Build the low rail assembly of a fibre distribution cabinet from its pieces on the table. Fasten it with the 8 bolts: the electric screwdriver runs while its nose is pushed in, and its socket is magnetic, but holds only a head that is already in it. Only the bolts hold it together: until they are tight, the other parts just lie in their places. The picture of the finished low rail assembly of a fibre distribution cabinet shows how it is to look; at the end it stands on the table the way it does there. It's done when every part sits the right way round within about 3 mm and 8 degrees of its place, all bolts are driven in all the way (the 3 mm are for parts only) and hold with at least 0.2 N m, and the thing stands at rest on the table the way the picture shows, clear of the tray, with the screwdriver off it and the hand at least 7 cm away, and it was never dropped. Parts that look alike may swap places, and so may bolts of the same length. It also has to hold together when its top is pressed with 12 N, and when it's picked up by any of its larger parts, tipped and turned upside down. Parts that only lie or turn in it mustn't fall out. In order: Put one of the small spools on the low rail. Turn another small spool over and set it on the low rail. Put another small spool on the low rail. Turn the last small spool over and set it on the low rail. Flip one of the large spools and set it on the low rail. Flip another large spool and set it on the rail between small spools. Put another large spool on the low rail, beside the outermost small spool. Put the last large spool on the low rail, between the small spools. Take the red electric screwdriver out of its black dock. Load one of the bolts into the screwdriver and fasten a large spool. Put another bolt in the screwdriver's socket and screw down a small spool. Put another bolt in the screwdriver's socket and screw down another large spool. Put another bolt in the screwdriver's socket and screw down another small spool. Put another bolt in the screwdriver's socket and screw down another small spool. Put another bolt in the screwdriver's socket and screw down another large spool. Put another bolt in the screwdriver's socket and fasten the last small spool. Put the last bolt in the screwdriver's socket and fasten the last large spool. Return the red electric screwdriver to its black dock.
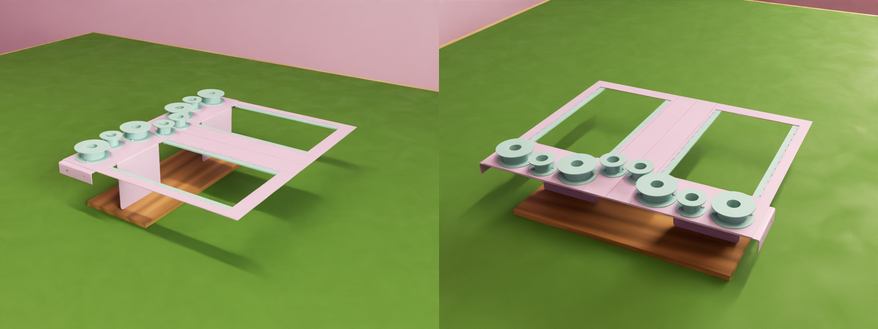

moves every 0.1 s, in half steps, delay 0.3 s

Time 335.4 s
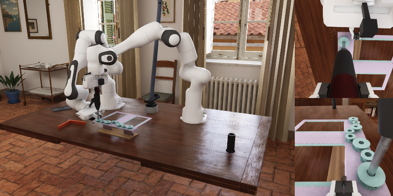C515 R427645668581528449447500415002e405520735 L425600657500600500551500586037e538516681

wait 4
Re477504506 Le504502485
hold
L502508499
hold
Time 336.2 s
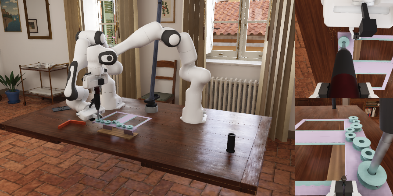C515 R427645668581527449447500415002e404520736 L425600657500600500551500586037e539516680

L502504499
L500500500
L500494500
L500486500
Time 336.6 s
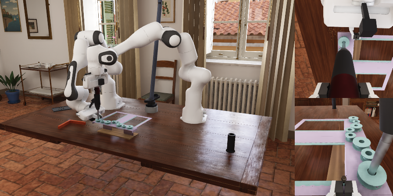C515 R427645668581527449447500415002e403520736 L425600657500600500551500586037e539516679

L502476499
L501466497
L502464492500506500500
R498504501 L508466483500512500500
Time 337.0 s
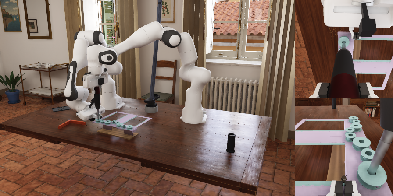C515 R427645668581527449447500415002e403520736 L426597657500600500551500586037e540516679

R498500501 L514460467500522500500
R498494501 L518454452500532500500
R497488502 L522446439500540500500
R494484502 L523438431500544500500
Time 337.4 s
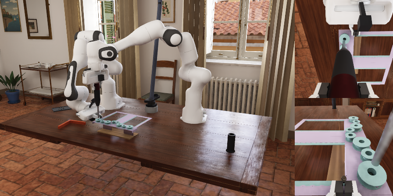C515 R427645668581527449447500415002e403520736 L427591655500600500556500583037e542514679

R494482502 L523438431500544500500
R494478499500498500500 L522446437500540500500
R498472482 L518460452500534500500
R502466460 L515472465500524500500
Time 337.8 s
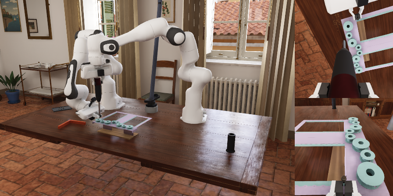C515 R426642669581528448446500416002e403518739 L432578639500600500582500558037e545513677

R512462436 L510488479500514500500
R520462419499498498500 L505498489498506501500
R526470407498496497500 L501504497
R526480400497496495500 L501504502
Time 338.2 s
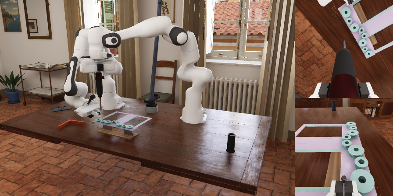C515 R426636663582528449447500415002e406516740 L435572632500600501591499542037e547513675

R525488406497496495500
R522494418495496496500 L502498499
R518498437495498496500
R514502457498498497500
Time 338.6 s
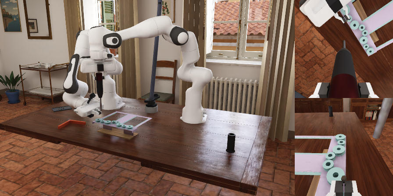C515 R432630643584525452450500413002e406521733 L435573631500600500592500540037e547513675

R510502476
hold
hold
hold
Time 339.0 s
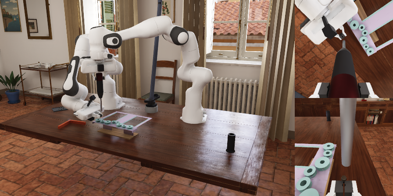C515 R436630630586522454453500412002e406526728 L436573631500600500592500540037e547513675

hold
hold
hold
hold
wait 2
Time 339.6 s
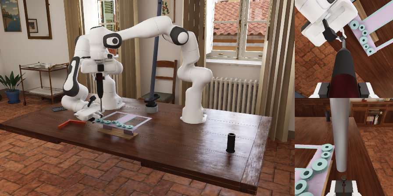C515 R436630630586522454453500412002e406526728 L436573631500600500592500540037e547513675

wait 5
L500500500
L500504500
L500510500
L501514497
L501514497
L499510498
R500498500 L498504501
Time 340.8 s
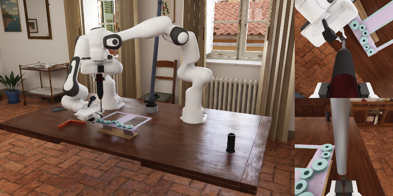C515 R435630630586522454453500412002e406526728 L436576631500600500592500540037e547513675

L500500500
hold
hold
hold
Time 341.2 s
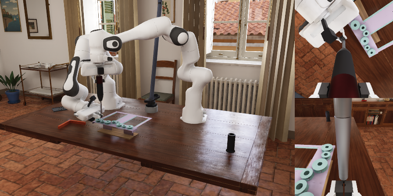C515 R435630630586522454453500412002e406526728 L435578630500600500592500540037e547513675

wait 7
L500500500
L500502500
L500504500
L498504501
L500502500500488500500
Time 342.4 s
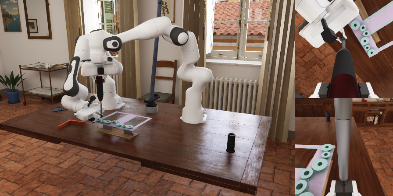C515 R435630630586522454453500412002e406526728 L435578630500600500592500540037e547513674

L500500500500474500500
L502500499500464500500
L500500500500462500500
L500500500500462500500
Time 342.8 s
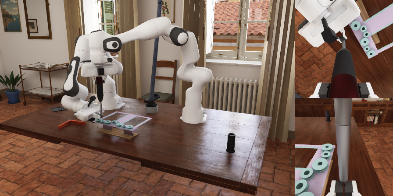C515 R435630630586522454453500412002e406526728 L435579630500600500587500549037e547513675

L500498500500462500500
L500498500500462500500
L500496500500462500500
R500500500 L500496500500462500500
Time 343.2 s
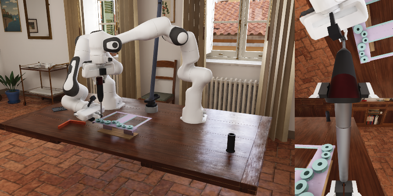C515 R435630630586522454453500412001e406526728 L436579630500600500569500572037e546513675

L501498502500462500500
L501498502500462500500
L500498500502462499500
L500496500502462499500
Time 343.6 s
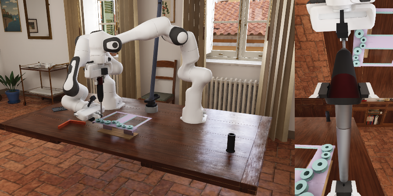C515 R435630630586522454453500412001e406526728 L436579631500600500542500591037e546513676

L500498500500462500500
L501498502500462500500
L500498500500462500500
L500500500500462500500
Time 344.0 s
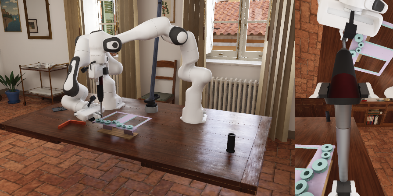C515 R435630630586522454453500412000e406526728 L436579631500600500517500598037e546513677

L500500500500462500500
L500498500500474500500
L500498500500490500500
hold
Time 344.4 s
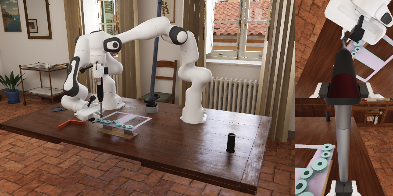C515 R435630630586522454453500412000e406526728 L436579631500600500485500599037e546513677

L498498501503500501500
R502500499
R500500500 L500498500500500500500
hold
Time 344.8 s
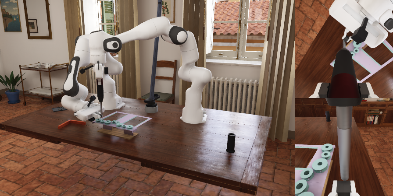C515 R435630630586522454453500412000e406526728 L436579630500600499483501599037e545513677

hold
hold
hold
hold
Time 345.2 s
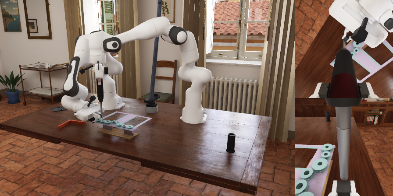C515 R435630630586522454453500412000e406526728 L436579631500600499483501599037e545513677

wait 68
R500500500500500500514
R500500500500500500511
hold
hold
L500496500
R497500502
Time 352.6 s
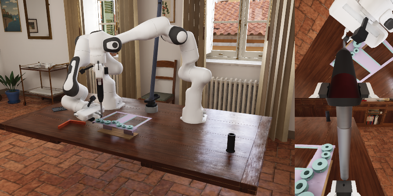C515 R435630630586522454453500412011e406526728 L436579631500600499483501599037e545513677

R492498503 L500492500
R487498506 L500490500
R482498512 L501488502500502500500
R472500524 L500492510500510500500
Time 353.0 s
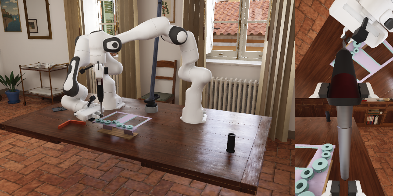C515 R435630631586522454453500412011e406526729 L436579631500600499483501599037e545513677

R463502535 L499498523500520500500
R455508548 L495512539500536500500
R448512559 L494526552500548500500
R441514574 L492536563500558500500
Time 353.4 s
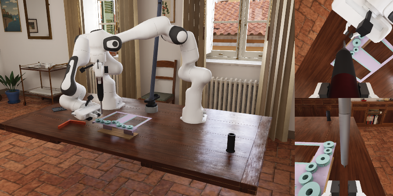C515 R429630636586522454452500412011e404524731 L436578633500600499491501600037e546512678

R439512585 L492538566501562502500
R436512587 L491534554503552501500
R435514585 L494530538502538499500
R435512585 L499524523500522500500
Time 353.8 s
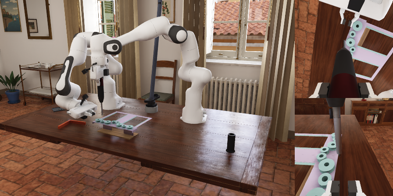C515 R417632651586522453452499412011e400521736 L434585645499600499533501595037e547511681

R437512589500498500503 L499514513500510500500
R436512587499498503500 L499508503
R435514585499496506497 L498504501
R432514585496494515500 L500500500500500500500
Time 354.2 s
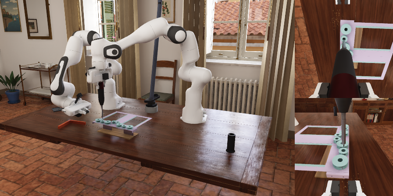C515 R402635672586522453452499412014e394519742 L433591651500600500550500586037e546511681

R432514585491492523500
R433512587488490532500
R434514588486486541500
R437516589485484549500
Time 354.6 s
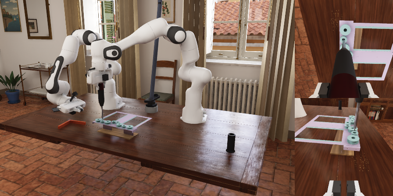C515 R389638688584529455455491411007e390518748 L433592651500600500551500586037e546512681

R441520588486480551500
R440520586488476549500
R439520588488474549500
R437518589489474548500
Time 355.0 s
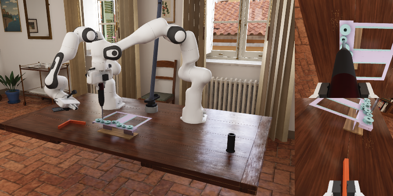C515 R376641707576550459472468409007e392512756 L433592651500600500551500586037e546512681

R439516592491472547500
R439514592494468548500
R439512592495466547500
R437514593497466546500
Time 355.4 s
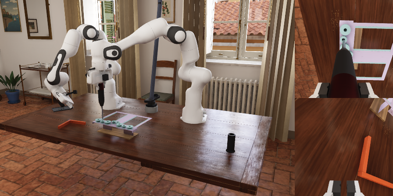C515 R363645726562571467503455411007e395508763 L433592651500600500551500586037e546512681

R439516595499464544500
R439514595500462543500
R439514592505460543500
R442516593506460542500
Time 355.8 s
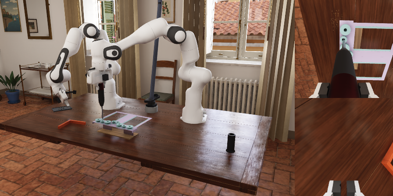C515 R350648746543587477540459418007e396506769 L433592651500600500551500586037e546512681

R444520591508460540500
R447524589510460537500
R453528580512464533500
R461530563511470527500
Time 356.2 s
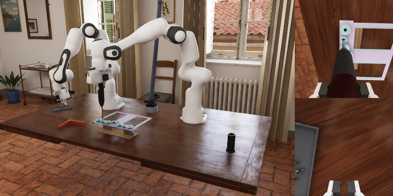C515 R338651766521597489572477434007e394506772 L433592651500600500551500586037e546512681

R470530545509478520500
R479526526506488513500
R490522510
R496514501502498503500e483512490
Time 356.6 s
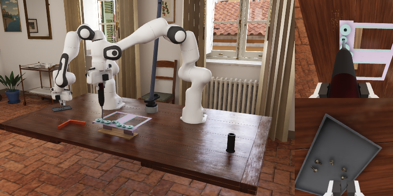C515 R330657779503600498587496452007e386510771 L433592651500600500551500586037e546512681

R499508498
hold
hold
hold
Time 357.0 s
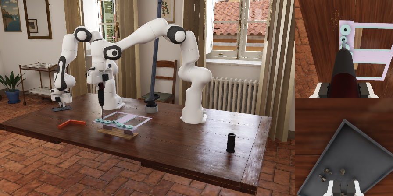C515 R329660781500600500589500454007e382513770 L433592651500600500551500586037e546512681

hold
hold
hold
hold
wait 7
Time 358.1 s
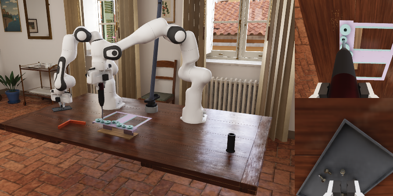C515 R329660781500600500589500454007e382513769 L433592651500600500551500586037e546512681

hold
hold
hold
hold
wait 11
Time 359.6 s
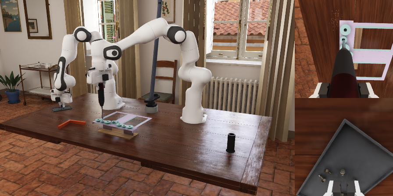C515 R329660781500600500589500454007e382513769 L433592651500600500551500586037e546512681

hold
hold
hold
hold
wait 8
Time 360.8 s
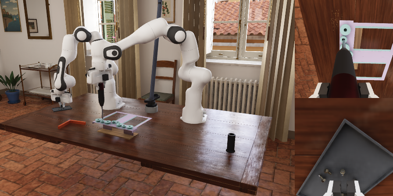C515 R329660781500600500589500454007e382513769 L433592651500600500551500586037e546512681

hold
hold
hold
hold
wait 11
